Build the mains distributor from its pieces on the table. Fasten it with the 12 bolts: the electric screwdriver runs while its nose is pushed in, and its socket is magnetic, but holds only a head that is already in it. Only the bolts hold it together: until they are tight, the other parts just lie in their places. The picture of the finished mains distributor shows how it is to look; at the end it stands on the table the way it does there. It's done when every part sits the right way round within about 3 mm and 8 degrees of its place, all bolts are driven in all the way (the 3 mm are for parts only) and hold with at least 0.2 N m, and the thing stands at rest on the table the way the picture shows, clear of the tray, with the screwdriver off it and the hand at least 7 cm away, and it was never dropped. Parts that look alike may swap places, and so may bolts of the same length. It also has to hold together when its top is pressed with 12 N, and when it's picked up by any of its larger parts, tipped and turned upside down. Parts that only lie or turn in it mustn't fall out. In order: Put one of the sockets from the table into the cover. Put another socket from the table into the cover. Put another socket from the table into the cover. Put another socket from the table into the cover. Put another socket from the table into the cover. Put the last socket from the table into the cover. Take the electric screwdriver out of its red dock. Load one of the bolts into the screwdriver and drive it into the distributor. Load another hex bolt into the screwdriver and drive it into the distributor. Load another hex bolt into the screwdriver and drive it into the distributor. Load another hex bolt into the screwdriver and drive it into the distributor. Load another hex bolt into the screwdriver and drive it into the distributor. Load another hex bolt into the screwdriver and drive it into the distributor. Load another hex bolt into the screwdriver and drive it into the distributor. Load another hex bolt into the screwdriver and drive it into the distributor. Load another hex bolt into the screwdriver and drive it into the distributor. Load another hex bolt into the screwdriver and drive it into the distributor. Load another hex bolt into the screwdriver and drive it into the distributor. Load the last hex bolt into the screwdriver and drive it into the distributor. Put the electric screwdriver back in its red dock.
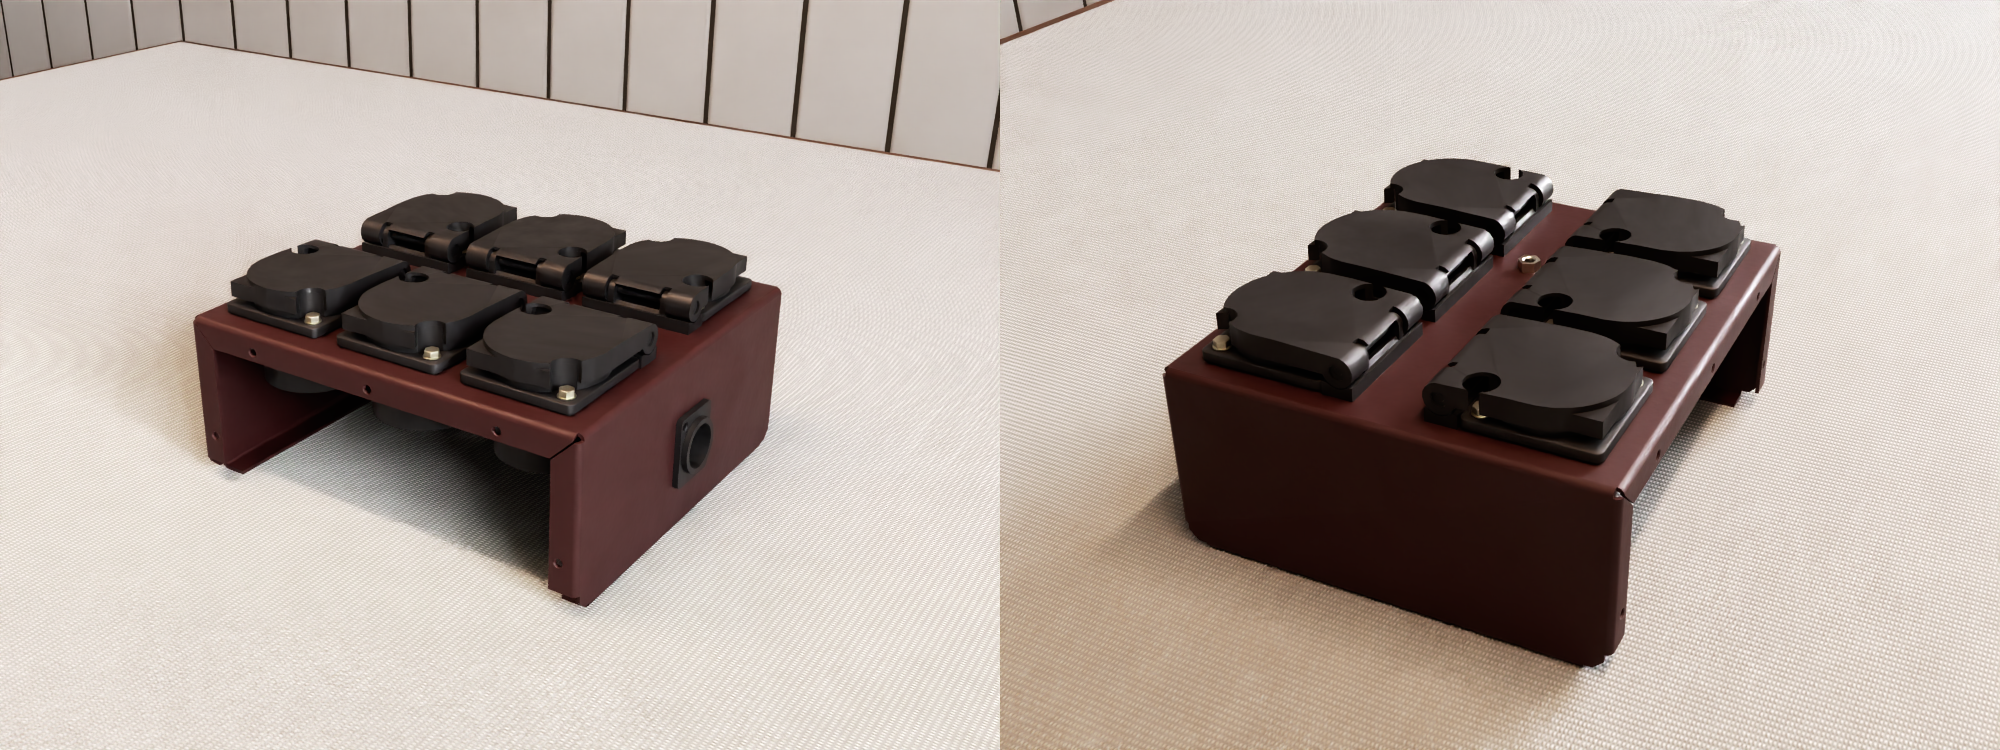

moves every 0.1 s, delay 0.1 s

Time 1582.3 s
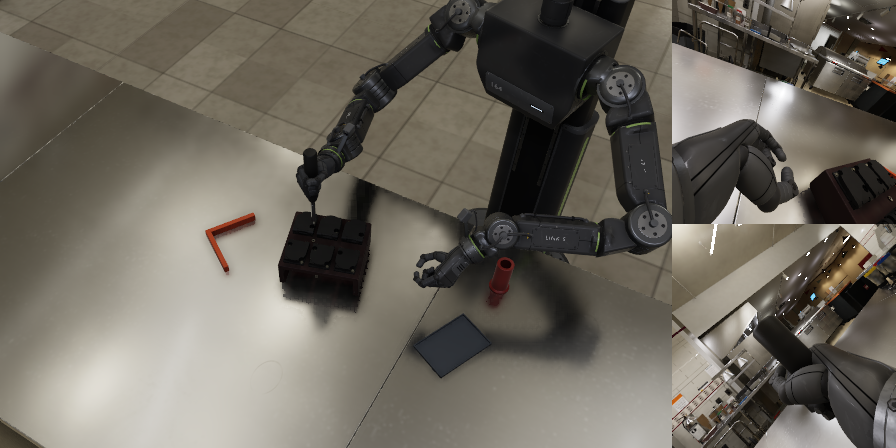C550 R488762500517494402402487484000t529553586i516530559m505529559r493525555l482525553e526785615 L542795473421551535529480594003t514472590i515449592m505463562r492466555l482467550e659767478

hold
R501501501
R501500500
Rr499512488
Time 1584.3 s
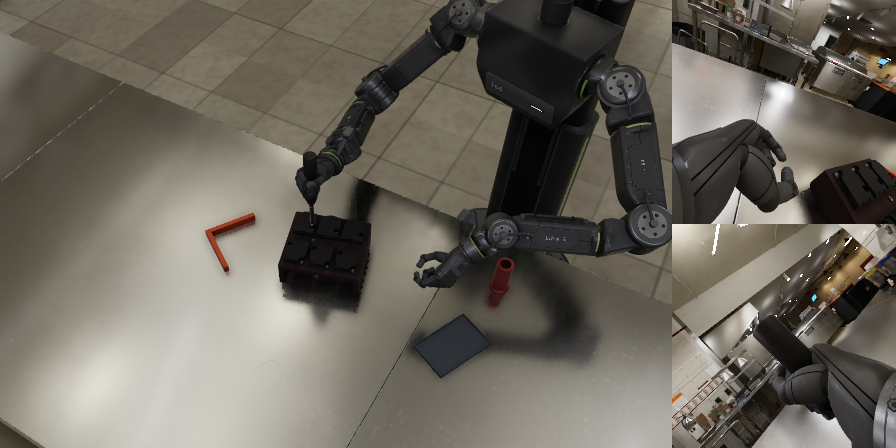C550 R488764500517494402402486484000t530553586i517530559m505529559r493526555l482525553e527787615 L542795473421551535529480594003t514472590i515449592m505463562r492466555l482467550e659767478

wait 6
Rm499509490r498511488
hold
Ri500508489
hold
hold
hold
Ri501508489
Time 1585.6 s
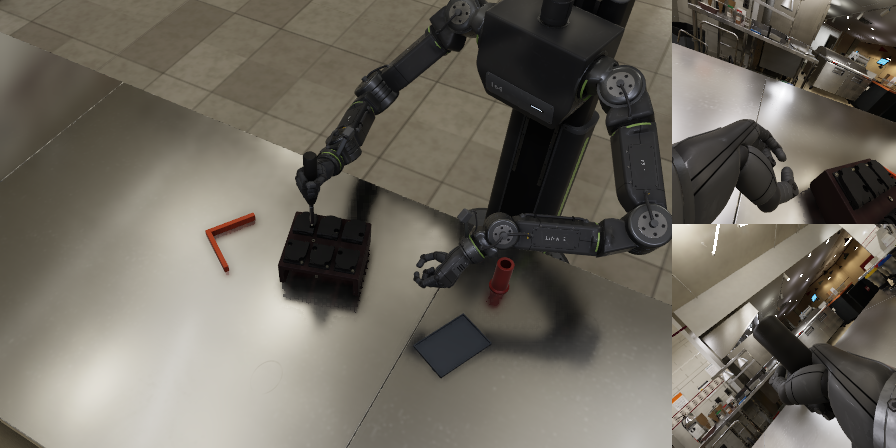C550 R488764500517494402402486484000t529553586i516530559m504529559r492525555l482525553e527787615 L542795473421551535529480594003t514472590i515449592m505463562r492466555l482467550e659767478

Rm500509490
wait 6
Rr499512488
hold
Ri502508489
hold
hold
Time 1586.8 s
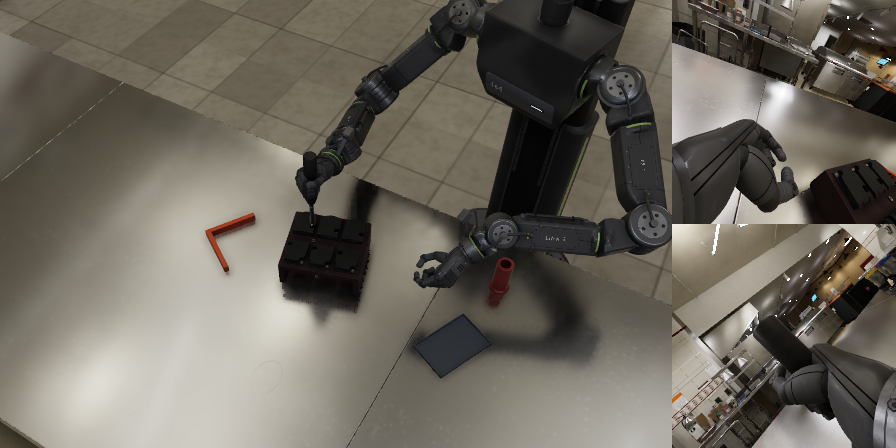C550 R488764500517494402402486484000t529553586i517530559m504529559r492525555l482525553e527787615 L542795473421551535529480594003t514472590i515449592m505463562r492466555l482467550e659767478

Rm500509491
hold
hold
Ri501508489
hold
Rm500509490
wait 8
R501501502i500508489
R501505503
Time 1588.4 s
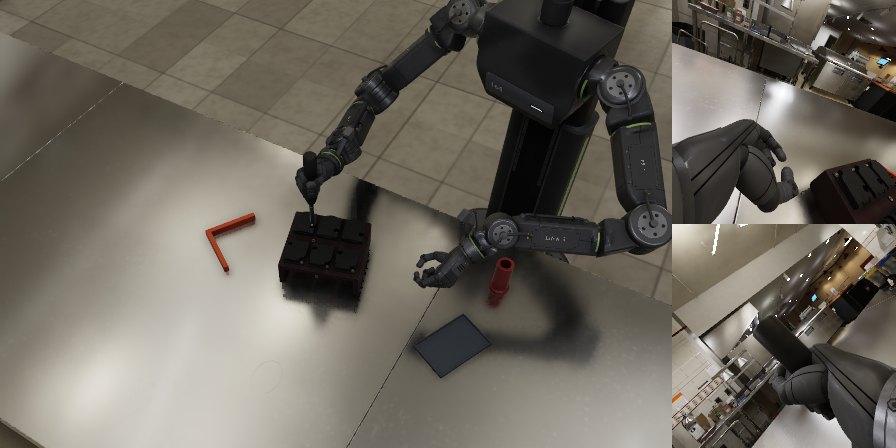C550 R488764500517494402402486484000t530553586i517530559m505529559r493525555l482525553e527787615 L542795473421551535529480594003t514472590i515449592m505463562r492466555l482467550e659767478

R501508503
R501509502
R501508501i501508489
hold
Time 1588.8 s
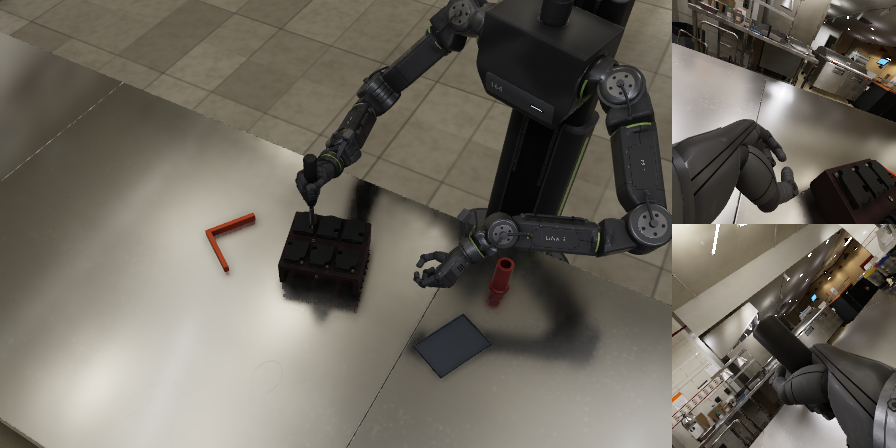C550 R488767500517494402402486484000t529553586i516530559m505529559r493525555l482525553e529788615 L542795473421551535529480594003t514472590i515449592m505463562r492466555l482467550e659767478

R501502501
hold
R501500501
R500500500
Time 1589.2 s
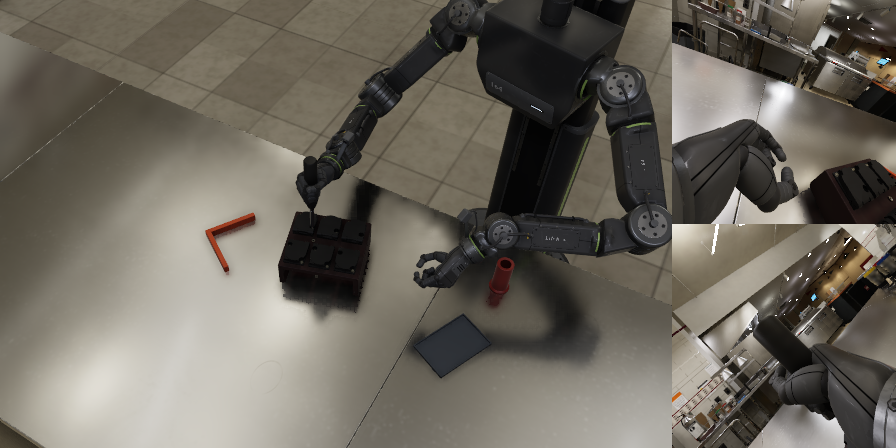C550 R488768500517494402402486484000t529553586i516530559m505529559r493525555l482525553e530789615 L542795473421551535529480594003t514472590i515449592m505463562r492466555l482467550e659767478

R500501500
hold
R501500501
Rr499511488l500510486
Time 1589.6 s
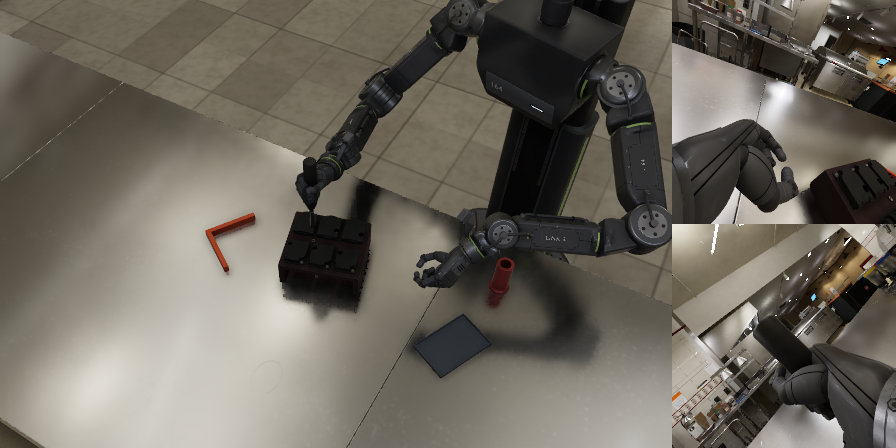C550 R488769500517495402402487484000t529553586i516530559m505529559r493525555l482525553e530789615 L542795473421551535529480594003t514472590i515449592m505463562r492466555l482467550e659767478

hold
hold
Ri502508489
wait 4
R501499501l499510485
R501500501i501508489
R501502501
R501503501
R501503500
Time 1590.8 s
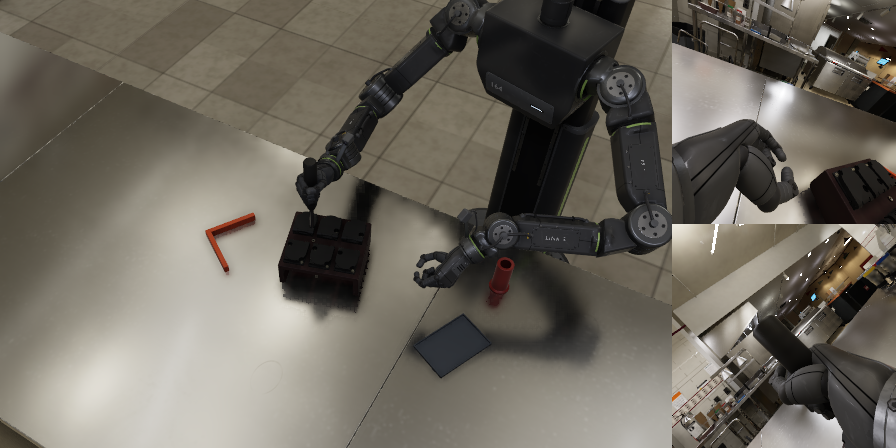C550 R488769500517495402402487484000t530553586i517530559m505529559r493526555l482525553e530790615 L542795473421551535529480594003t514472590i515449592m505463562r492466555l482467550e659767478

R501503500
R501503500
R501504500
Rr498511488
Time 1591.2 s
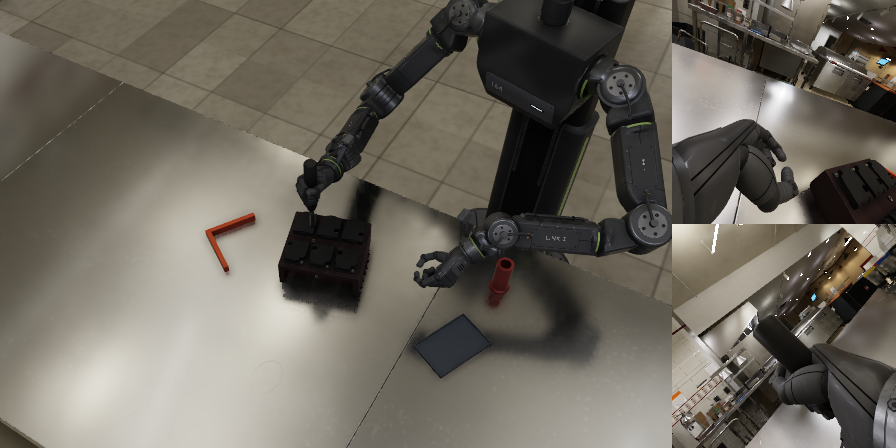C550 R488770500517495402402486484000t530553586i517530559m505529559r493526555l482525553e531790615 L542795473421551535529480594003t514472590i515449592m505463562r492466555l482467550e659767478

R500504500
Ri500508489
Rm499508489
hold
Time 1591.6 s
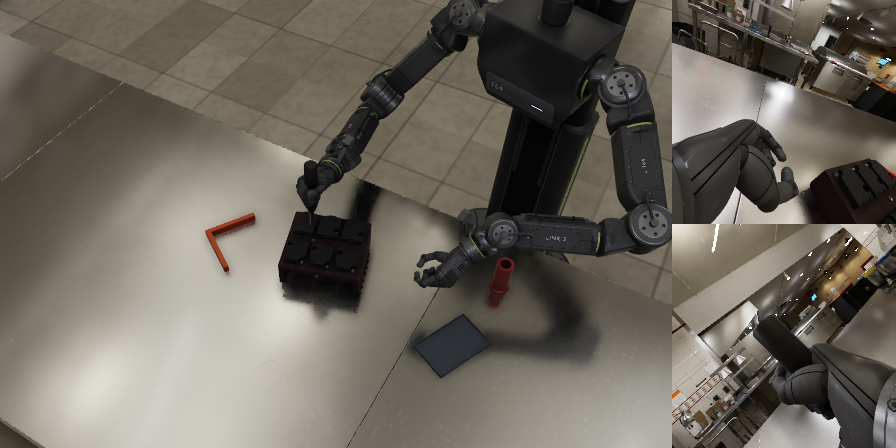C550 R488771500517496402402486484000t530553586i517530559m505529559r492525555l482525553e531790614 L543795473421551535529480594003t514472590i515449592m505463562r492466555l482467550e659767478

hold
Rl498509486
hold
Ri501508489m500509490
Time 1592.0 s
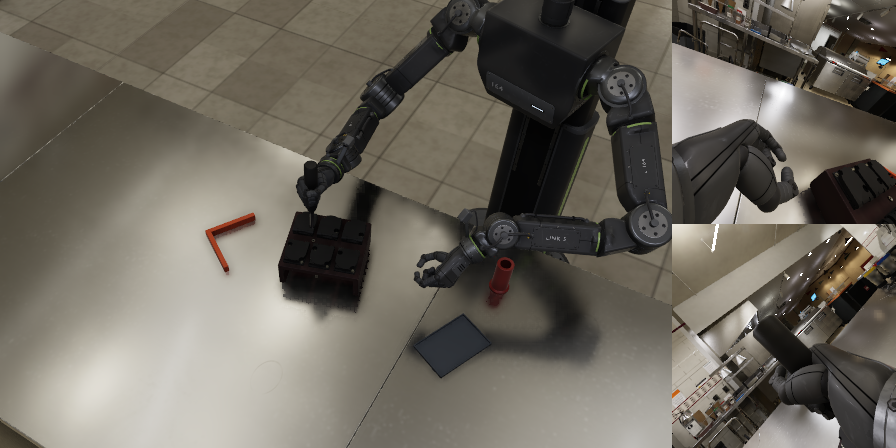C550 R488771500517496402402486484000t529553586i516530559m504529558r492525555l482525553e531790614 L543795473421551535529480594003t514472590i515449592m505463562r492466555l482467550e659767478

hold
R500502501
R500503501
Rl500510486
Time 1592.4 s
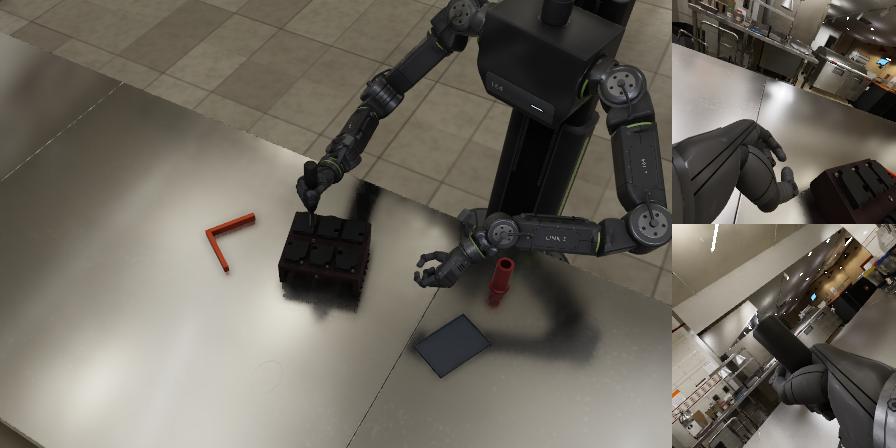C550 R488771500517496402402486484000t529553586i516530559m505529558r492525555l481525553e531790614 L542795473421551535529480594003t514472590i515449592m505463562r492466555l482467550e659767478

Rr499511488
Rl500510485
hold
hold
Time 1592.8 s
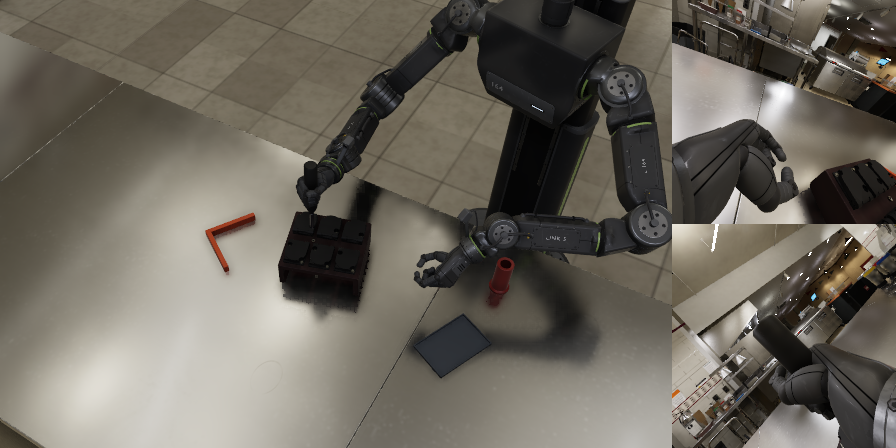C550 R488771500517496402402486484000t529553586i516530559m505529558r492525555l482525553e531790614 L543795473421551535529480594003t514472590i515449592m505463562r492466555l482467550e659767478

hold
hold
hold
Ri502508489
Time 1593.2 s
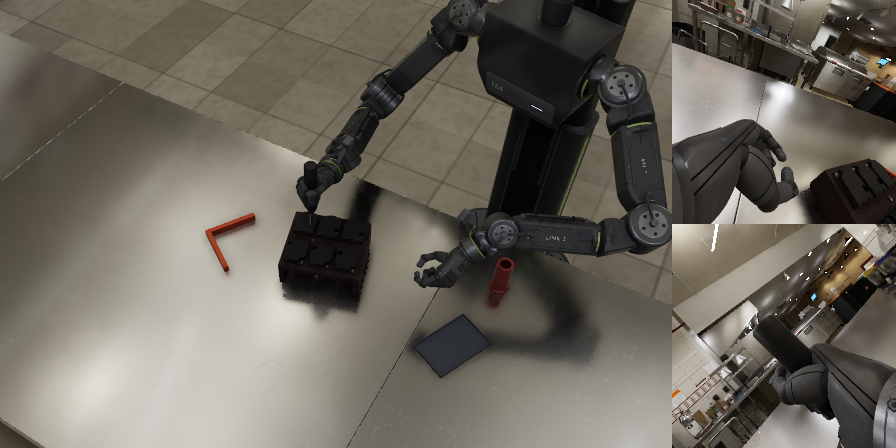C550 R488771500517496402402486484000t529553586i516530559m505529558r493525555l482525553e531790614 L542795473421551535529480594003t514472590i515449592m505463562r492466555l482467550e659767478

R500503501
Rm500509491
hold
hold
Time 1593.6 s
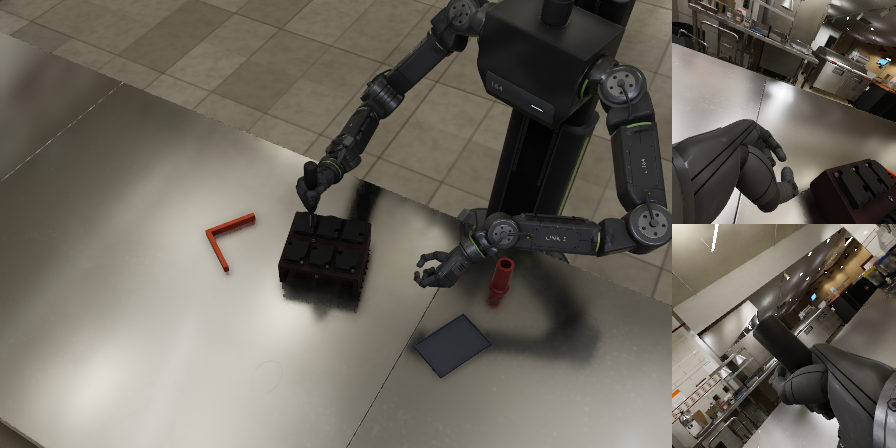C550 R488772500517496402402486483000t530553586i517530559m505529559r493525555l482525553e531790614 L542795473421551535529480594003t514472590i515449592m505463562r492466555l482467550e659767478

Ri501508489
hold
hold
R500503501
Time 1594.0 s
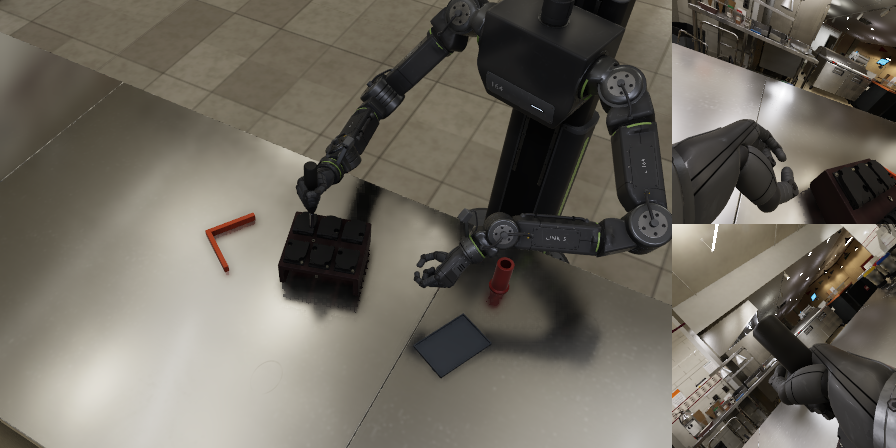C550 R488772500517496402402486483000t530553586i517530559m505529559r493525555l482525553e531790614 L542795473421551535529480594003t514472590i515449592m505463562r492466555l482467550e659767478

R501503501
hold
hold
Ri500508489m499509490
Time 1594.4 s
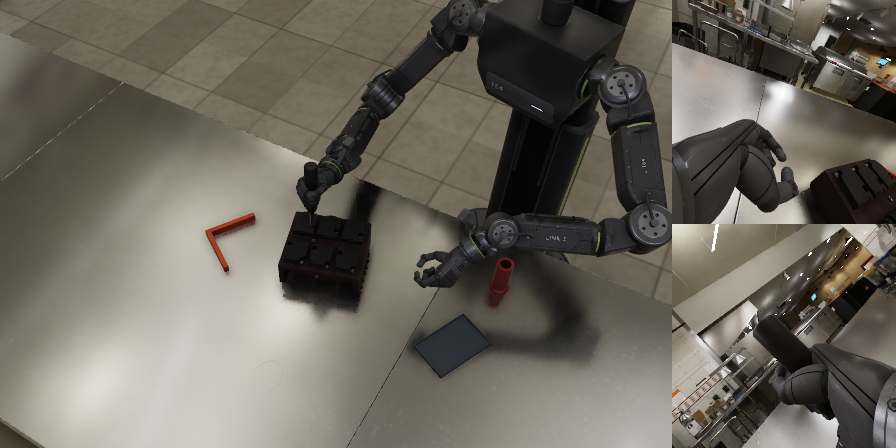C550 R488772500517496402402486483000t530553586i517530559m505529559r493525555l482525553e531791614 L542795473421551535529480594003t514472590i515449592m505463562r492466555l482467550e659767478

R500503501
hold
hold
R500503501
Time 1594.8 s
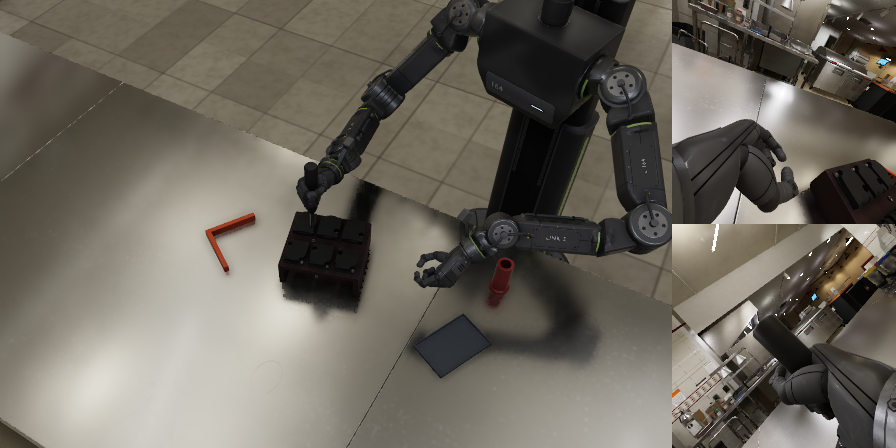C550 R488772500517496402402486483000t529553586i516530559m504529559r493525555l482525553e531791614 L542795473421551535529480594003t514472590i515449592m505463562r492466555l482467550e659767478

hold
R500503501i501508489
hold
hold
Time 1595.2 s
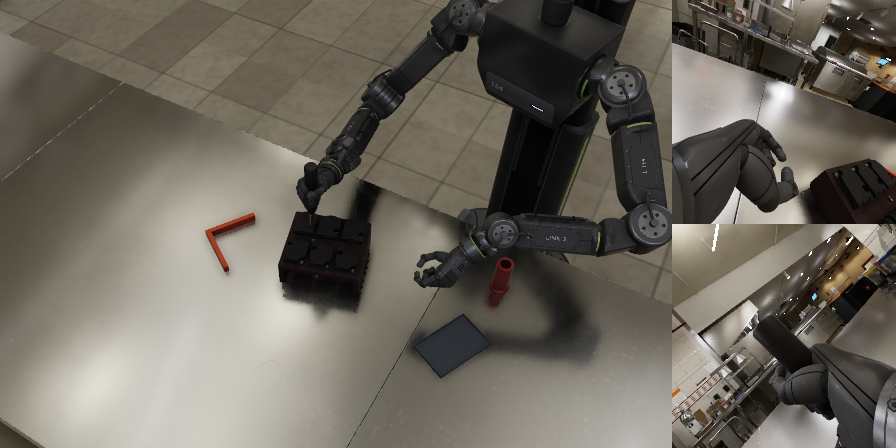C550 R488772500518496402402486483000t529553586i516530559m504529559r493525555l482525553e531791614 L543795473421551535529480594003t514472590i515449592m505463562r492466555l482467550e659767478

hold
Rm500509491
hold
hold
hold
Rr499512489
hold
hold
hold
hold
hold
hold
Ri502508490r498511488
Rm500509490
hold
hold
Ri501508489
hold
hold
hold
hold
hold
hold
Ri500508489
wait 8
Ri501508489
hold
hold
hold
Rm499509490
hold
hold
hold
hold
hold
hold
Rl499510486
Ri502507489m500509490
hold
hold
Rr499512488
hold
hold
Ri501507489
hold
hold
Ri500508489
Rl499509485
hold
hold
hold
hold
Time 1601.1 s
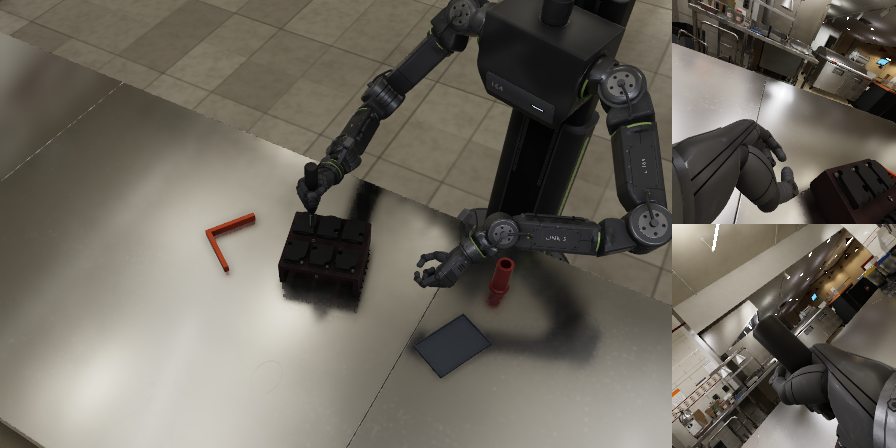C550 R488772500517496402402486483000t529553586i516530559m505529559r493526555l482525553e531791614 L543795473421551535529480594003t514472590i515449592m505463562r492466555l482467550e659767478

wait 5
Ri501507489l500510485 L500499501
R500500501r498511488 L500493501
R500496501 L500484501
R500491501 L504470499496502498500
R500486501 L510459497492503496500
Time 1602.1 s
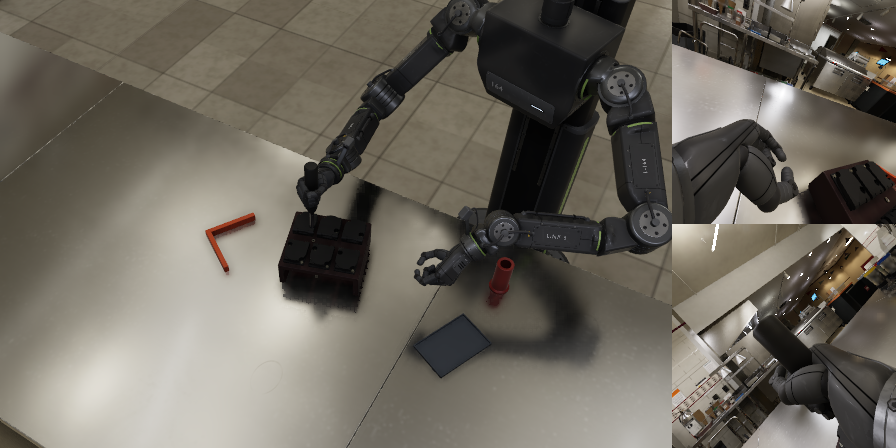C550 R488772500517496402402486483000t529553586i517530559m505529559r492525555l482525553e531790614 L542792473421551535529480594003t514472590i515449592m505463562r492466555l482467550e659766478

R500477501e489489501 L517459494486505494500
R502465502 L523466492482506493500
R507455502499499501500e476474504 L526475490479507492500
R512449501500498500500 L526480489478508491500
